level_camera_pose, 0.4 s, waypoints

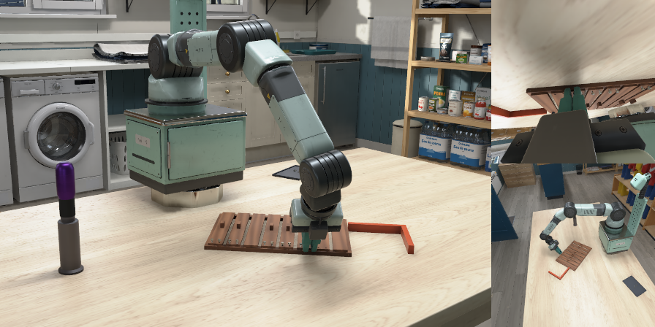R 137 454 1169, -4 82 57, -100 0 -7, 6. Camera 1243, 0 24 97, 100 -1 0
R534613542496582557400500493006

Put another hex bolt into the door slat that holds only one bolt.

R534614543497582557400500493000
